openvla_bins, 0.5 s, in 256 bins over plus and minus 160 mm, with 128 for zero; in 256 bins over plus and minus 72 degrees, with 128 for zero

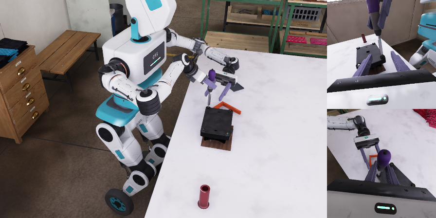R 239 -121 1598, 63 35 69, 47 53 -70, 29. L 262 -69 1692, -51 72 -48, -85 -32 42, 70. Base. Camera 1883, 0 -79 -61

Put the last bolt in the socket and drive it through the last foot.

127 130 130 128 128 128 1 128 128 128 128 128 128 139 128 128 128
